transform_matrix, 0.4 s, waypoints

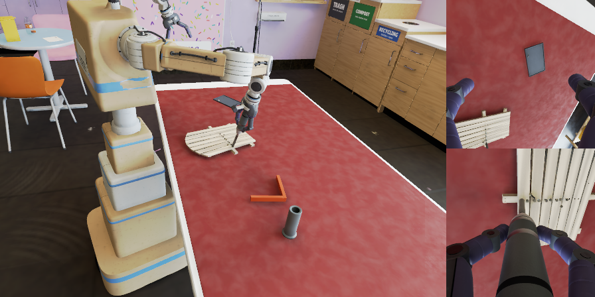R 408 -306 144, -1 31 -95, -1 95 31, 26, tips 0 -19 145, 0 23 146. L 400 291 347, 43 0 -90, 90 13 42, 109, tips 0 63 146, 0 -62 147. Base. Camera -248 -1185 758, 45 70 -56, 86 -51 6
right matrix: -1.000 -0.006 -0.006 0.408 -0.007 0.950 0.311 -0.306 0.004 0.311 -0.950 0.144; gripper: 0.026; thumb: 0.000 -0.019 0.145; index: 0.000 0.023 0.146
left matrix: -0.115 0.896 0.428 0.400 0.992 0.128 -0.001 0.291 -0.056 0.425 -0.904 0.347; gripper: 0.109; thumb: 0.000 0.063 0.146; index: 0.000 -0.062 0.147
base: 0.000 0.000 0.000

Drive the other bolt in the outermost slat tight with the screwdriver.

right matrix: -1.000 -0.006 -0.004 0.408 -0.007 0.927 0.375 -0.315 0.002 0.375 -0.927 0.144; gripper: 0.011; thumb: 0.000 0.006 0.134; index: 0.000 -0.016 0.127
left matrix: -0.115 0.896 0.428 0.400 0.992 0.128 -0.001 0.290 -0.055 0.424 -0.904 0.347; index: 0.000 -0.063 0.147
